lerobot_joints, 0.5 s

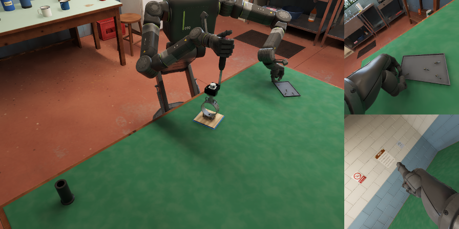R joints 56 21 -45 114 -9 -55 137, 587 -7 397, 58 81 8, 80 -58 13, 0, tips 66 95 80, 22 42 72, 5 38 69, -11 37 68, -29 47 73. L joints 74 60 -92 107 52 -107 163, 416 408 23, 17 8 -98, 35 -94 -2, 4, tips 18 -33 106, 18 -61 108, 6 -44 74, -10 -40 66, -21 -39 59. Torso joints 246. Base. Camera 1429 -578 835, -73 24 -64, 31 95 0
{"right_j1.pos": 56.2, "right_j2.pos": 21.5, "right_j3.pos": -44.8, "right_j4.pos": 114.1, "right_j5.pos": -9.2, "right_j6.pos": -54.6, "right_j7.pos": 137.2, "right_grip.pos": 0, "right_thumb_x.pos": 66.4, "right_thumb_y.pos": 94.6, "right_thumb_z.pos": 79.8, "right_index_x.pos": 21.6, "right_index_y.pos": 41.8, "right_index_z.pos": 71.7, "right_middle_x.pos": 5.0, "right_middle_y.pos": 38.1, "right_middle_z.pos": 68.5, "right_ring_x.pos": -11.3, "right_ring_y.pos": 37.1, "right_ring_z.pos": 68.1, "right_little_x.pos": -29.1, "right_little_y.pos": 46.9, "right_little_z.pos": 73.4, "left_j1.pos": 73.6, "left_j2.pos": 60.0, "left_j3.pos": -91.5, "left_j4.pos": 107.4, "left_j5.pos": 51.9, "left_j6.pos": -107.5, "left_j7.pos": 163.1, "left_grip.pos": 4, "left_thumb_x.pos": 17.6, "left_thumb_y.pos": -33.1, "left_thumb_z.pos": 106.2, "left_index_x.pos": 17.9, "left_index_y.pos": -61.0, "left_index_z.pos": 108.3, "left_middle_x.pos": 6.4, "left_middle_y.pos": -43.7, "left_middle_z.pos": 74.3, "left_ring_x.pos": -10.1, "left_ring_y.pos": -40.0, "left_ring_z.pos": 65.9, "left_little_x.pos": -21.2, "left_little_y.pos": -39.3, "left_little_z.pos": 59.2, "t1.pos": 245.7, "forward.pos": 0.0, "left.pos": 0.0, "turn_left.pos": 0.0}

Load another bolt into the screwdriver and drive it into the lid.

{"right_j1.pos": 56.3, "right_j2.pos": 21.3, "right_j3.pos": -44.6, "right_j4.pos": 113.9, "right_j5.pos": -9.0, "right_j6.pos": -54.7, "right_j7.pos": 137.1, "right_grip.pos": 0, "right_thumb_x.pos": 64.0, "right_thumb_y.pos": 95.5, "right_thumb_z.pos": 79.9, "right_index_x.pos": 22.6, "right_index_y.pos": 42.0, "right_index_z.pos": 67.0, "right_middle_x.pos": 5.0, "right_middle_y.pos": 39.4, "right_middle_z.pos": 62.7, "right_ring_x.pos": -11.2, "right_ring_y.pos": 38.4, "right_ring_z.pos": 63.4, "right_little_x.pos": -29.1, "right_little_y.pos": 46.9, "right_little_z.pos": 72.7, "left_j1.pos": 73.6, "left_j2.pos": 59.9, "left_j3.pos": -91.5, "left_j4.pos": 107.3, "left_j5.pos": 51.9, "left_j6.pos": -107.5, "left_j7.pos": 163.1, "left_grip.pos": 5, "left_thumb_x.pos": 17.7, "left_thumb_y.pos": -33.2, "left_thumb_z.pos": 106.2, "left_index_x.pos": 18.0, "left_index_y.pos": -61.1, "left_index_z.pos": 108.1, "left_middle_x.pos": 6.3, "left_middle_y.pos": -44.1, "left_middle_z.pos": 73.7, "left_ring_x.pos": -10.1, "left_ring_y.pos": -40.2, "left_ring_z.pos": 65.3, "left_little_x.pos": -21.0, "left_little_y.pos": -39.2, "left_little_z.pos": 59.3, "t1.pos": 245.5, "forward.pos": 0.1, "left.pos": -0.1, "turn_left.pos": 0.0}
